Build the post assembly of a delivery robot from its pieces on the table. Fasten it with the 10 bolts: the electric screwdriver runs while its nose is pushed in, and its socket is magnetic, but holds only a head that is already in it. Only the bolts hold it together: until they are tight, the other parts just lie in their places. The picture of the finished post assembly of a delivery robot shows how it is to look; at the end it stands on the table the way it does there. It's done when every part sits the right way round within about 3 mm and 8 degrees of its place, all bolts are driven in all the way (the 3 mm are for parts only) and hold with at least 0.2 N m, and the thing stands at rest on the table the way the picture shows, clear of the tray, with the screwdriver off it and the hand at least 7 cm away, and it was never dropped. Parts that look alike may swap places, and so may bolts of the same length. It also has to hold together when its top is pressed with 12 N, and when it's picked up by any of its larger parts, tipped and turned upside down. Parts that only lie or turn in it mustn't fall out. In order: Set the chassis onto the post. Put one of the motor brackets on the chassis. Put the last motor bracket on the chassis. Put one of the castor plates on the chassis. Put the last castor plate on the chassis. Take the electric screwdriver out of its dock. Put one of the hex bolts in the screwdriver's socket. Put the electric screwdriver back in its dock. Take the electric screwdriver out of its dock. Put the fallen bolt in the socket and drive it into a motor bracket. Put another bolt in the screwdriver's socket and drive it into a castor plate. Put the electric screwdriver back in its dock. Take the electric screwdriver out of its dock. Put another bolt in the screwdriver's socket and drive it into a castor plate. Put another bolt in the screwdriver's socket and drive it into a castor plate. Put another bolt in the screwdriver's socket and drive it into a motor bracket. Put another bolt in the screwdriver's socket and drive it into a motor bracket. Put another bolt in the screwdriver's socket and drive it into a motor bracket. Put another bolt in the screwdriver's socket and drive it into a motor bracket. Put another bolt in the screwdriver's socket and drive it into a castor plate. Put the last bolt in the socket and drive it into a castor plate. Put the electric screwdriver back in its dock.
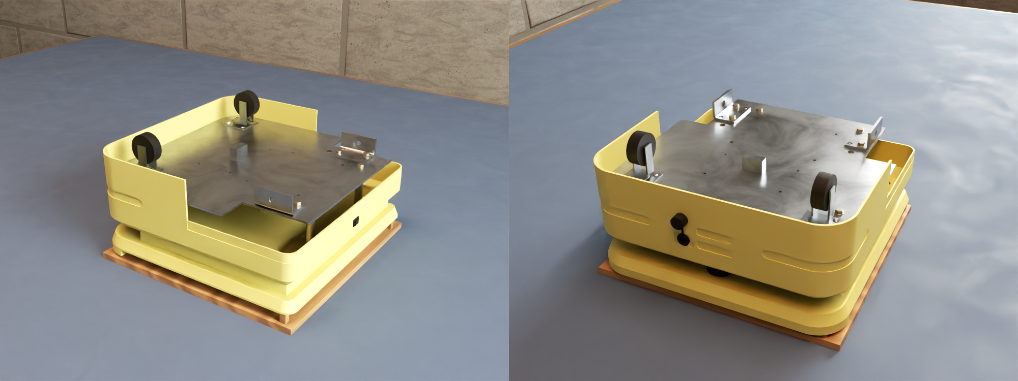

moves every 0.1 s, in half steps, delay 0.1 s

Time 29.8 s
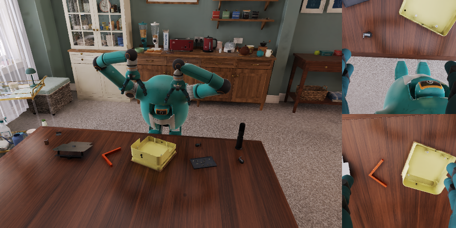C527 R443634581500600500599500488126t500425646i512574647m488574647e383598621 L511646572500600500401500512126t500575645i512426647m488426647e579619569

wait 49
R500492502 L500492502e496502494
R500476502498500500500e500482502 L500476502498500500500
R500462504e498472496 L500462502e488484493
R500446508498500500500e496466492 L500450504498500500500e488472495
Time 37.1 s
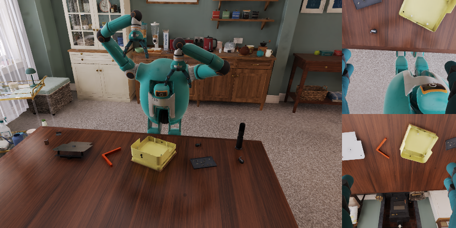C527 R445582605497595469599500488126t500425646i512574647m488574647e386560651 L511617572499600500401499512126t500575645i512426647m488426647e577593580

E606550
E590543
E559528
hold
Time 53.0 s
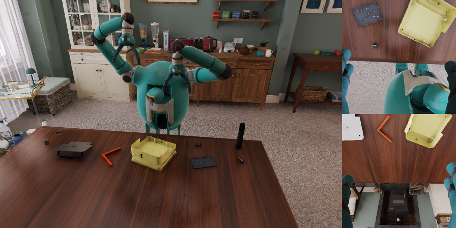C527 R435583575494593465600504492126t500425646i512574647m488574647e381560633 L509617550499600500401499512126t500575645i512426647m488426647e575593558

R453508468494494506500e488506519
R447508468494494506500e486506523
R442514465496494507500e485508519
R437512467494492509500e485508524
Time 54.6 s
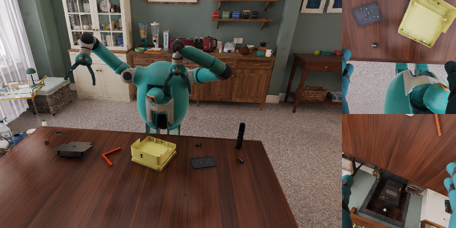C527 R371606553484588454592530525126t500425646i512574647m488574647e365572651 L509616550499600500401499512126t500575645i512426647m488426647e575593558

R431570502506478511500e479526513
R436574502506476511500
R442576505507476513500
R448582508509476511500
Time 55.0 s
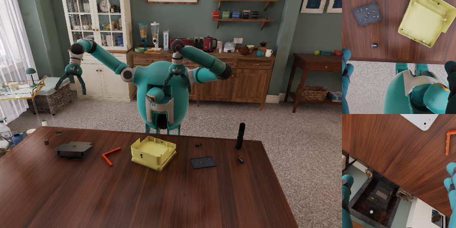C527 R356622553485588456583535542126t500425646i512574647m488574647e360579653 L509616550499600500401499512126t500575645i512426647m488426647e575593558

R455580509507474510500
R463580509507474510500e486524503
R469580512509474511500e482530499
R475580512509472508500e484528499
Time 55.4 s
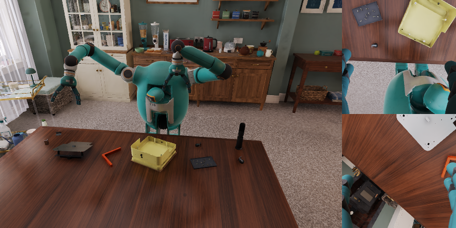C527 R345640555486590458570538560126t500425646i512574647m488574647e356584654 L509617550499600500401499512126t500575645i512426647m488426647e575593558

R480578512509472508500
R486578512509472508500e487524496
R490572513507472507500
R496568513507472507500e489520497
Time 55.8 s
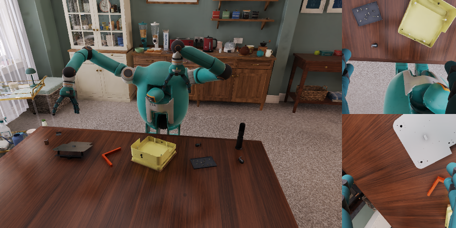C527 R341658558489592462553538576126t500425646i512574647m488574647e353590653 L509617550499600500401499512126t500575645i512426647m488426647e575593558

R499564516507474507500
R500558514506476506500
R502558516506478506500e491520494
R503550511504478504500
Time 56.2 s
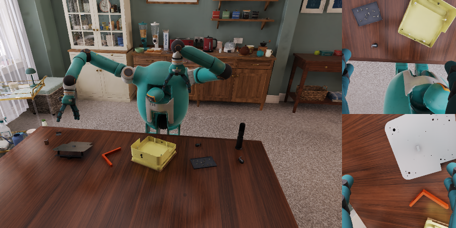C527 R340672561492593465534536587126t500425646i512574647m488574647e351593652 L509616550499600500401499512126t500575645i512426647m488426647e575593558

R506544508504480504500
R504540513504482504500
R506534511503484503500
R504528510503486503500
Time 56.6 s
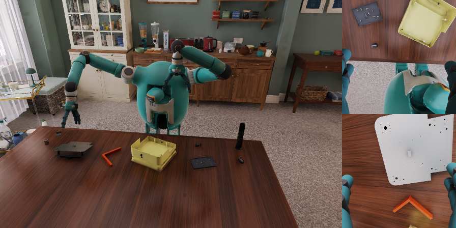C527 R342682563495594467519534592126t500425646i512574647m488574647e350596651 L509616550499600500401499512126t500575645i512426647m488426647e575593558

R504524507503488503500
R504520507503490500500
R503514506503494500500
R501508501501496501500
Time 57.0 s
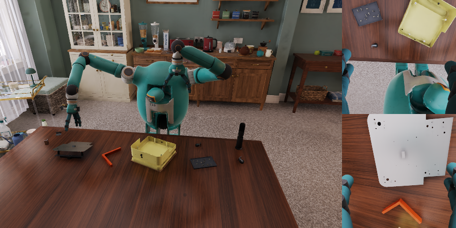C527 R343688565497595468510532594126t500425646i512574647m488574647e349597650 L509617550499600500401499512126t500575645i512426647m488426647e575593558

hold
hold
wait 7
Rt500507500i500494500m500494500 L506504500500498500500
Rt500512500i500488500m500488500 L518510498500494500500e524492515
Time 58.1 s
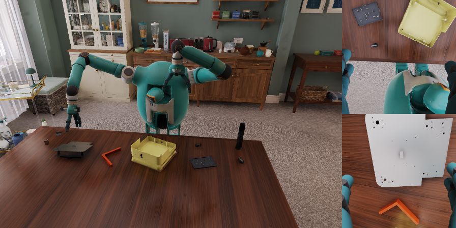C527 R343689566497595469508531595126t500425646i512574647m488574647e349598649 L509617550499600500401499512126t500575645i512426647m488426647e575593558

R500502500t500511500i500489500m500489500 L535520495500486500500e546484530
R500504500t500509499i500490499m500490499 L556534491500478500500e567482549
R500506503t500507500i500489500m500489500 L572546486500472500500e577490558
R500506500t500506500i500489500m500489500 L579548485500470500500
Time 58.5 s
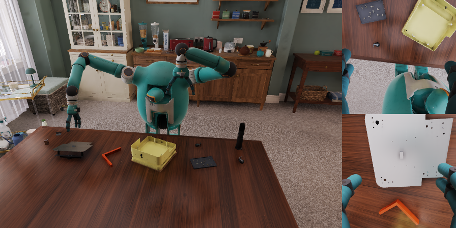C527 R343689566497595469508531595104t500438646i512560647m488560647e349598649 L516621549500600500400500502126t500575645i512426647m488426647e584591564

R500510500t500506500i500488500m500488500 L579550485500468500500
R500512500t500506500i500489497m500489497 L579550488500468500500
R501510501t500507500i500489492m500489492 L578548492500470500500
R501512501t500508499i500487485m500487485 L579548496500470500500
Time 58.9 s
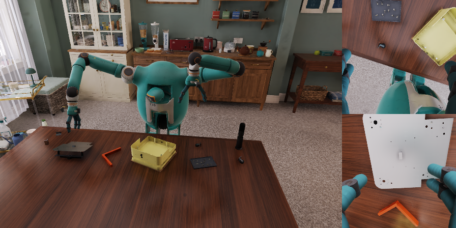C527 R343691566497595469508531595082t500446646i512546646m488546646e349599649 L534632546499600500403499478126t500575645i512426647m488426647e600594576

R501514501t500509497i500488487m500488487 L582548499500468500500
R500514500t500509493i500489492m500489492 L581548500500468500500
R500514500t500509490i500490497m500490497 L579550502499470499500
R500514500t500513487i500494499m500494499 L578550503499470499500
